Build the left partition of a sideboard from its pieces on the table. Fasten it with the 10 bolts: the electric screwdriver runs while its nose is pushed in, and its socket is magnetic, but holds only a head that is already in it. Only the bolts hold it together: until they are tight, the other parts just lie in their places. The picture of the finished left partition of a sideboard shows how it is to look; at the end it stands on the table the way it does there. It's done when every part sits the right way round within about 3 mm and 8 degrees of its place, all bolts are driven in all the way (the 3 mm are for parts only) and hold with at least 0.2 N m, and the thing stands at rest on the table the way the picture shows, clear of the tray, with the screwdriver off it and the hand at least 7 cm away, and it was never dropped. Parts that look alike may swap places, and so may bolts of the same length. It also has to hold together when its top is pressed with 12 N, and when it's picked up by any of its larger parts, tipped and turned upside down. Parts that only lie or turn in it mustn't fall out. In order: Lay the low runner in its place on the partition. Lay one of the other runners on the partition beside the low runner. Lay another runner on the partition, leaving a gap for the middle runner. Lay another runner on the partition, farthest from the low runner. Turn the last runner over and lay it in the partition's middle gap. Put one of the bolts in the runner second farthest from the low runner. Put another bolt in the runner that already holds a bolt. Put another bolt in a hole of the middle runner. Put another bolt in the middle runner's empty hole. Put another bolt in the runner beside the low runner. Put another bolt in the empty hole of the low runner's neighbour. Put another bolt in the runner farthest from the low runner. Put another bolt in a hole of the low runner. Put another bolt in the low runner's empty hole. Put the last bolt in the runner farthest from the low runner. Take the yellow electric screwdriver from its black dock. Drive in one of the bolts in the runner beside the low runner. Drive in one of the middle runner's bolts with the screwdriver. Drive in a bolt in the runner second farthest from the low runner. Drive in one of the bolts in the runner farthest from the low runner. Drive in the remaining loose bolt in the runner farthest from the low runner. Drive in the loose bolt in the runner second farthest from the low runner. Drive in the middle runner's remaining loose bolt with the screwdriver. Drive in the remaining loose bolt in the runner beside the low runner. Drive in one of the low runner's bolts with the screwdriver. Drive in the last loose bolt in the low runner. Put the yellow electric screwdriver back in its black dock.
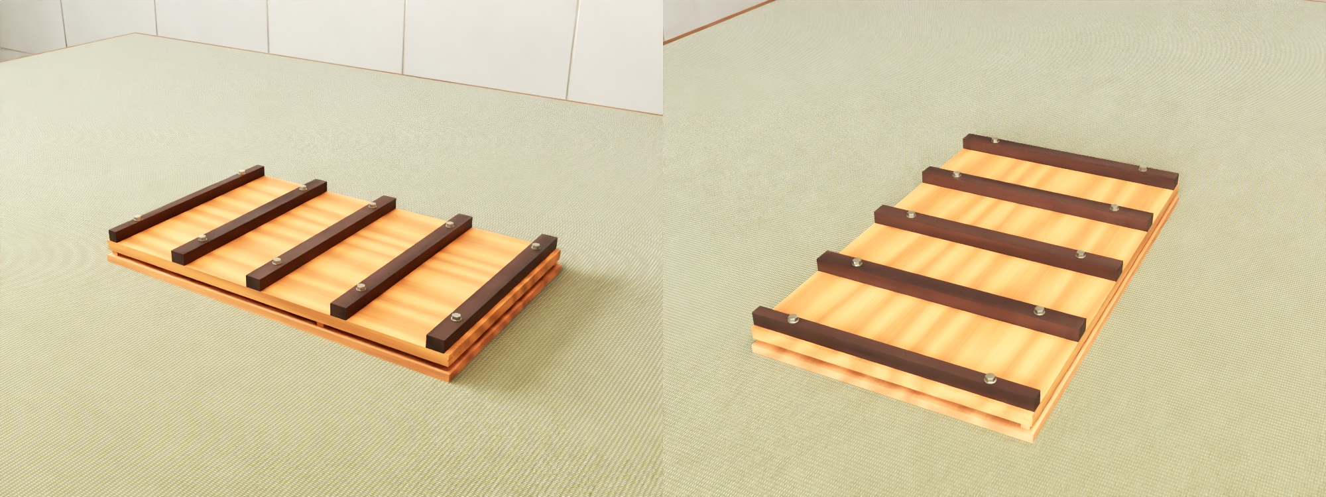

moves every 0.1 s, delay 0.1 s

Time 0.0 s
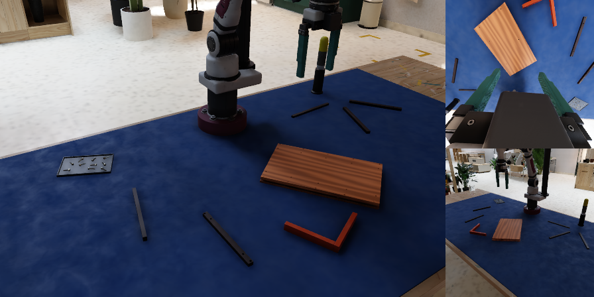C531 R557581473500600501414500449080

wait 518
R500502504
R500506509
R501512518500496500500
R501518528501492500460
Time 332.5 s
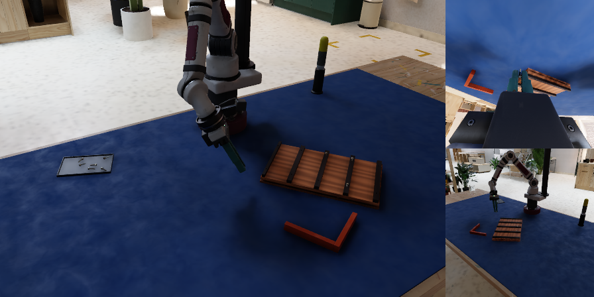C531 R518644464551586500497501600006

R554499500502488485500
R554499499502489486500
R554499498502490486500
R552500499503490488500
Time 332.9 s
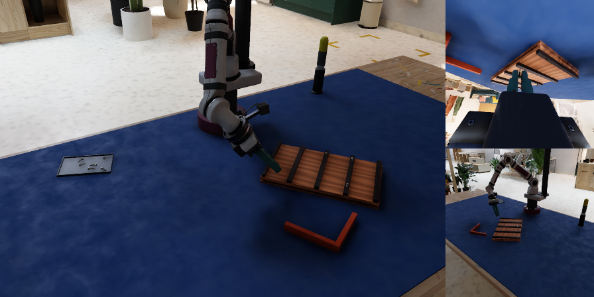C531 R542643464567573514479501598006

R549500499503491489500
R540504499502494491500
R528509499501496494500
R515510500501498496500
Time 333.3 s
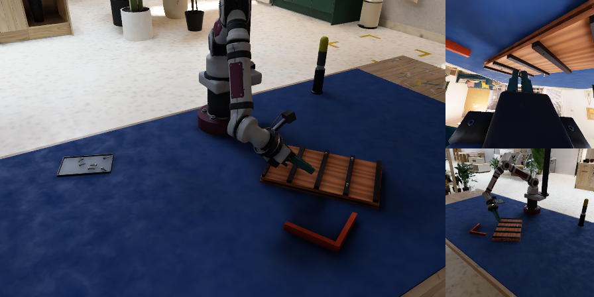C531 R562644464574562526466501594006

R506508500
hold
R500502499
R500501500
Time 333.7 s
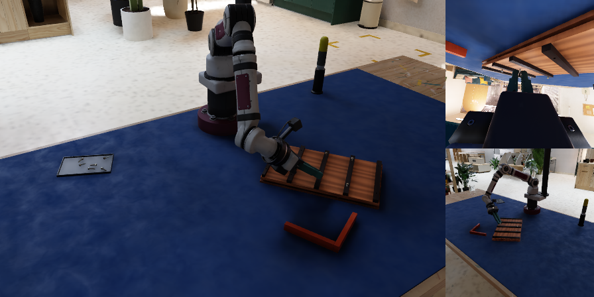C531 R566647463576559528464501593006

hold
hold
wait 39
R499502500501500499500
R499503500
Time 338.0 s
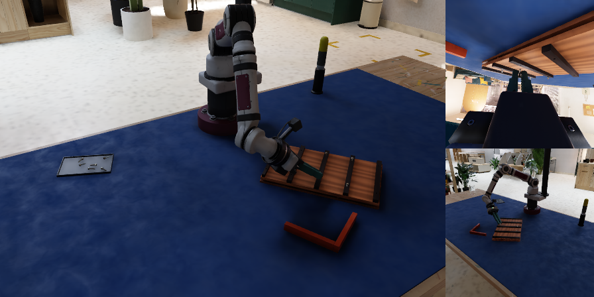C531 R566648463576559528464501593006

R500503500501500499500
R500502500
R500502500
R501502500
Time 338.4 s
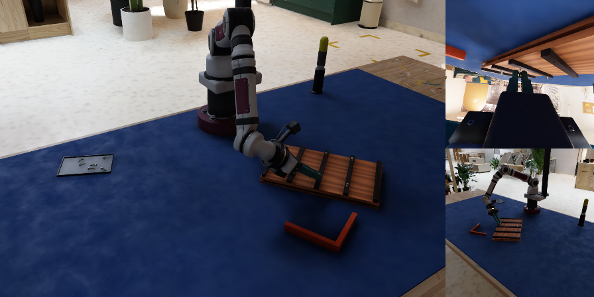C531 R566649464576558529464500593006

R501502500
R501502501
R500502500
R500502500
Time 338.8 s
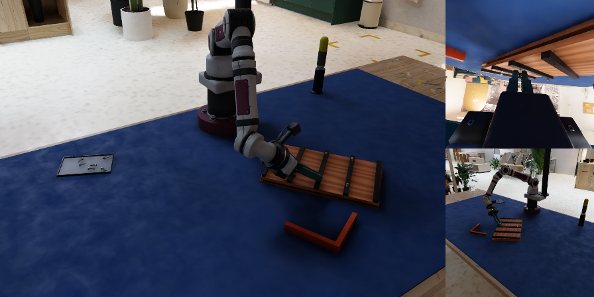C531 R566650464576558529464500593006

R500502500
R500502500
hold
hold
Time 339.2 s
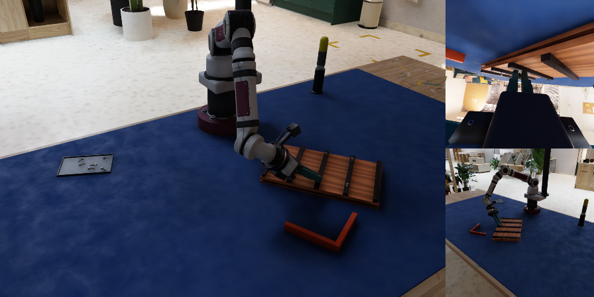C531 R566651464576558529464500593006

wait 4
R500500500500500500514
R500500500500500500504
hold
hold
hold
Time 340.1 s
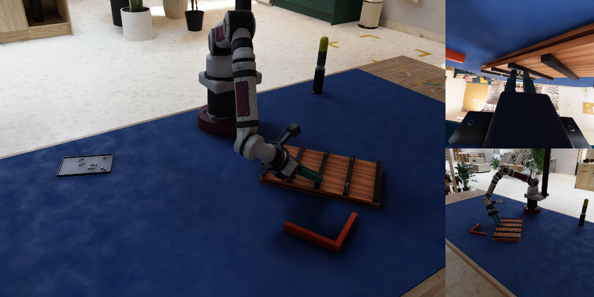C531 R566651464576558529464500593010

hold
hold
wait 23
R500499500
R498495500500500501500
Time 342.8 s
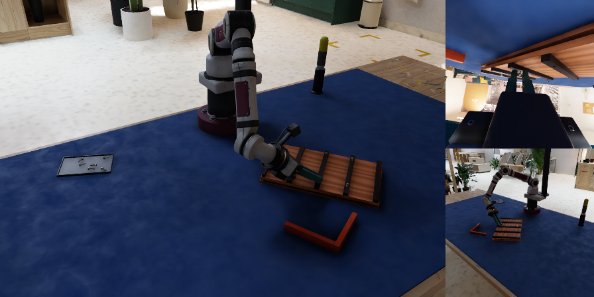C531 R566651464576558529464500593010

R494491500
R480491500499501503500
R465493501498502506500
R455496501497502508500
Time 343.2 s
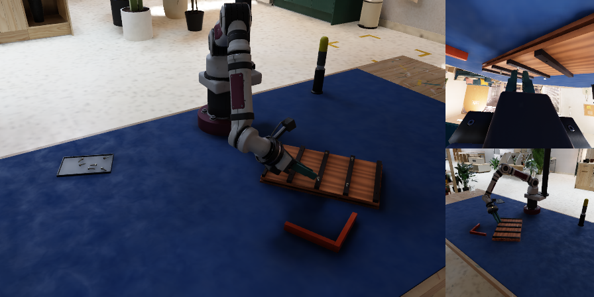C531 R560647464575561527466500594010

R450499500497502510500
R448500500497503511500
R447500500496503512500
R446500500496503513500
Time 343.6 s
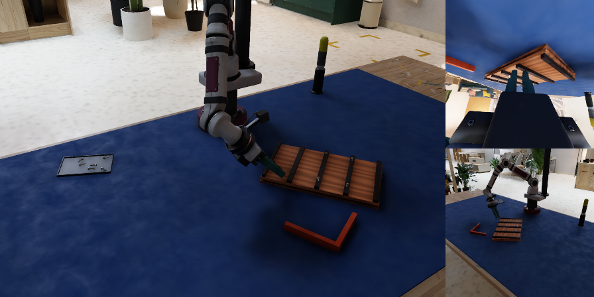C531 R538646464567572520470501596010

R446500500497504514500
R447501500497504515500
R447502501497504516500
R446501502497504516500
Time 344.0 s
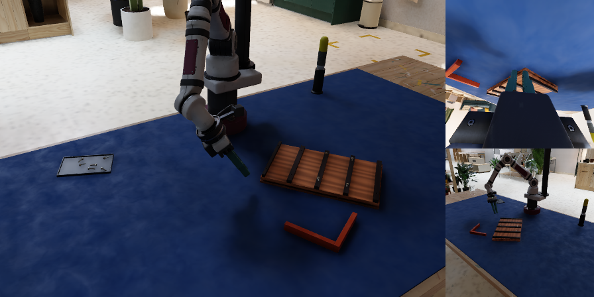C531 R515646464552585512476501597010

R446501503497504517500
R446501504497504517500
R446501506497505517500
R447500509498505518500
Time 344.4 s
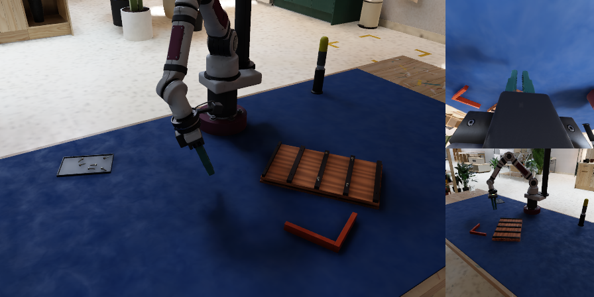C531 R492647465532595504483501599010

R447500511498504518500
R447500511498504518500
R447499512499505517500
R448499513499505517500
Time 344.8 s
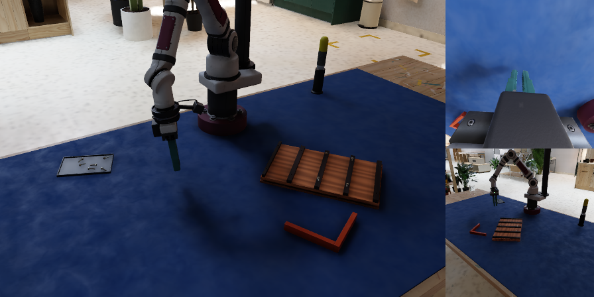C531 R469647470508600500490501599010

R448499513500505517500
R449500514500505516500
R449500515500504516500
R450499516500504515500
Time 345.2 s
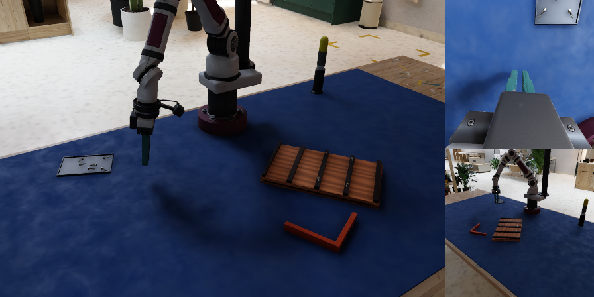C531 R447646476486599499497501600010

R451499516500504514500
R451500516501504514500
R451500516501504513500
R452501515501504512500
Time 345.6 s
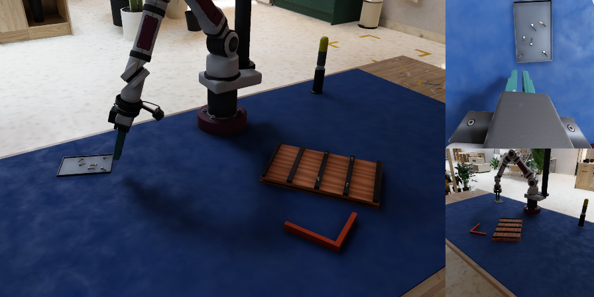C531 R426646483467595500503500600010

R455502514501503511500
R468507509501502509500
R482512504500502506500
R492510502500501504500
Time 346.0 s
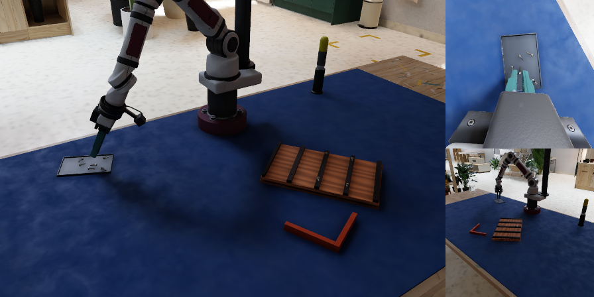C531 R410649488456590503507500600010

R497506501
hold
hold
hold
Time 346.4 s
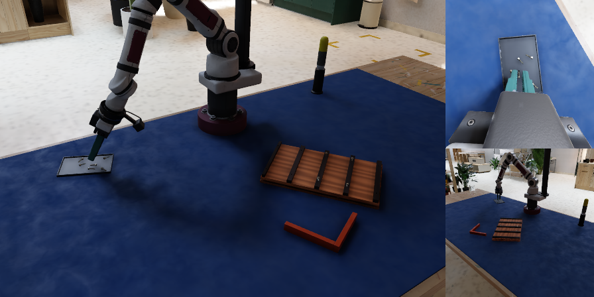C531 R408651489453588503507500600010

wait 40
R501502500
R501506500500499500500
R500509500501498500500
R500512500501497500500
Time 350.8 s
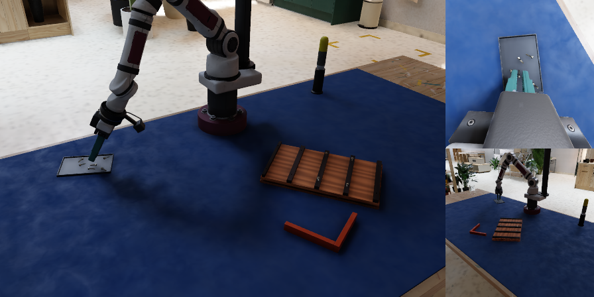C531 R408652489453588503507500600010

R501511499
R501508500
R500505500
R500503500
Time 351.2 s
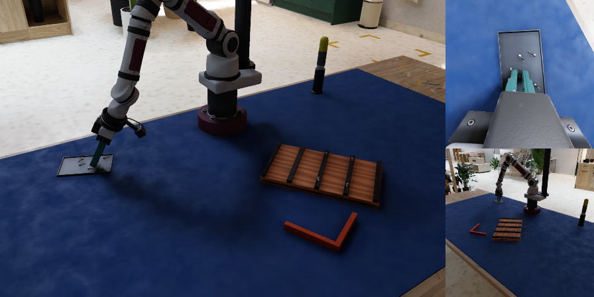C531 R409657488453588502504499600010

hold
hold
hold
R500501500500500500490
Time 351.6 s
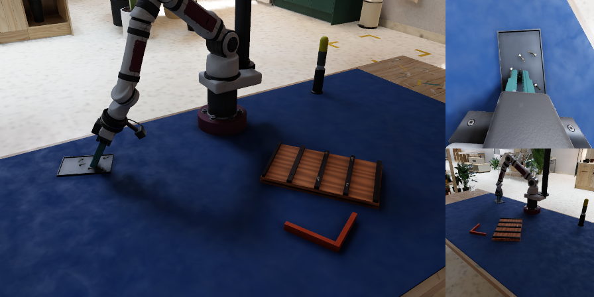C531 R409657488453588502504500600010

hold
hold
hold
hold
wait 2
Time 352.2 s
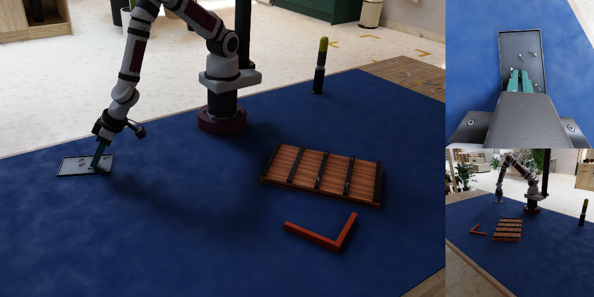C531 R409657488453588502504500600006

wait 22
R500499500
R500494500
R500487500501499499500
R501480501501498497500
R511478499500498495500
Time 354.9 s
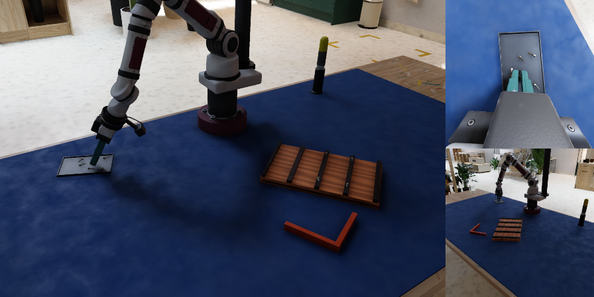C531 R409654488453588502503499600006

R527481495500497493500
R539487492501496491500
R546494492501495490500
R550499491501495489500
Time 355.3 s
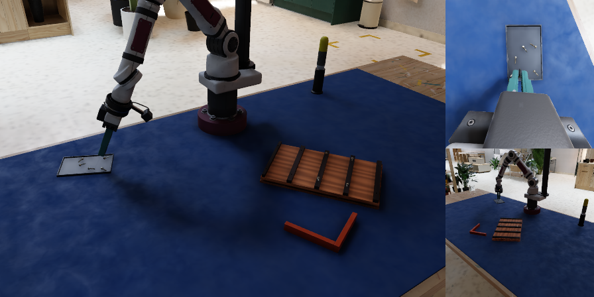C531 R419646486462592501499499600006

R550500491501495487500
R550500491501494486500
R551500491502494486500
R552499491503494485500
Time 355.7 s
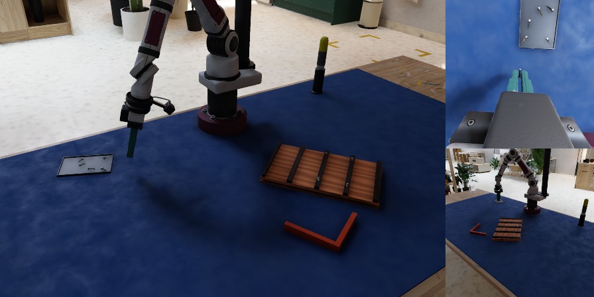C531 R440645483477597500490498599006

R552499491503493485500
R552499492503493484500
R553499493503493484500
R553499493504493484500
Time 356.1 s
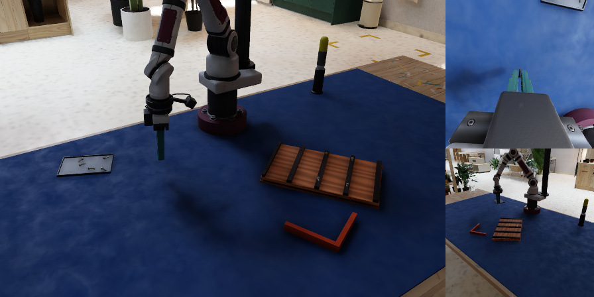C531 R462645479497600503480496598006

R553500494505492483500
R553500494505492483500
R553499494505493484500
R553499496506493484500
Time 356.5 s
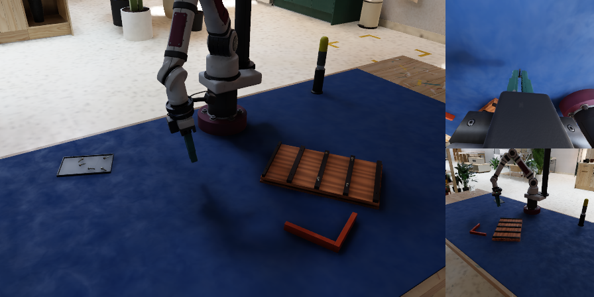C531 R485644476519598511468496595006

R553500498506493484500
R553500501506493485500
R552500504506493486500
R552500508507493486500
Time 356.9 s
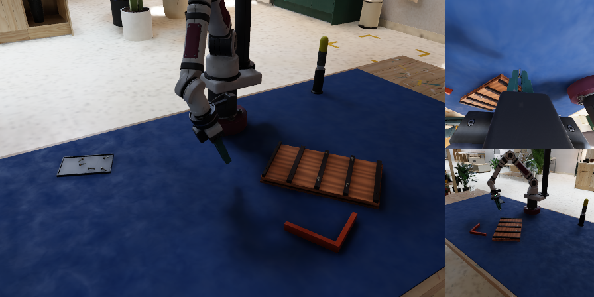C531 R508644475537590522456496590006

R552499511507493486500
R551499516508494487500
R548499520508494488500
R546500524507494489500
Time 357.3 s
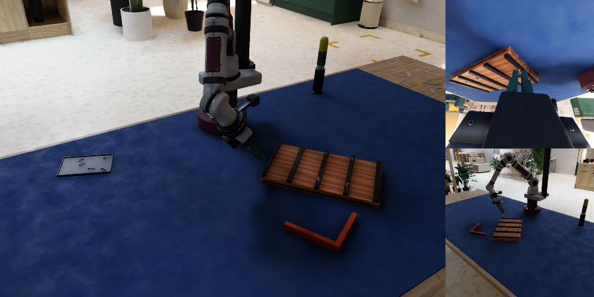C531 R531644480550579536446496584006

R544499528507495490500
R542499531507495490500
R539499533507495491500
R531503529506496493500
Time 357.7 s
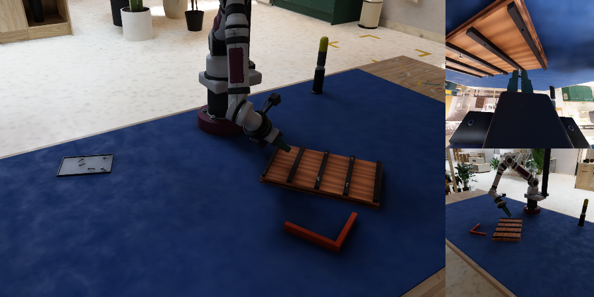C531 R550643491557567548438496579006

R522508522505498495500
R513510513503499497500
R505509506
R501507502
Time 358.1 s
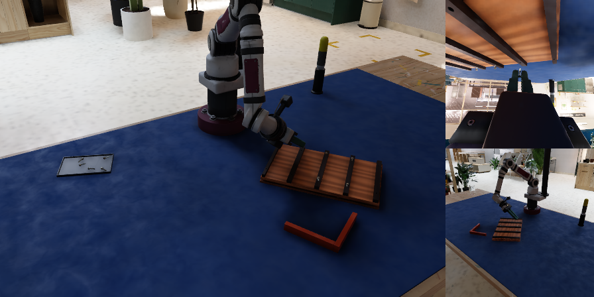C531 R560646500559559554435496576006

hold
hold
hold
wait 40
R500501501500500499500
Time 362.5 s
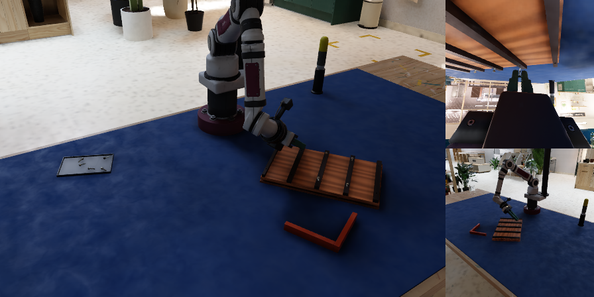C531 R561648501559559554435496576006

R500502501499500497500
R500502500
R500502500
R501502500
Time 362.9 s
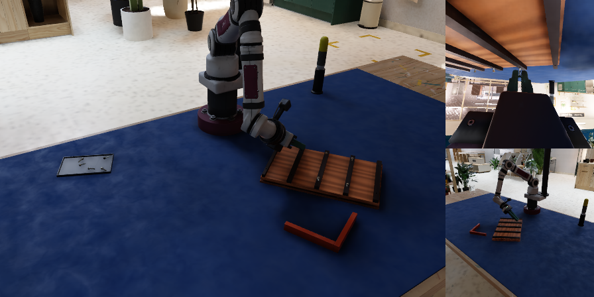C531 R561649501561558554435498576006

R501502501
R500502501
R500502500
R501502500
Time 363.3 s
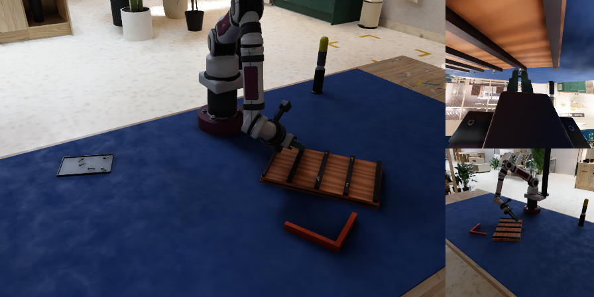C531 R561650501561558554435498576006

R501503500
R500503500
hold
R500501500
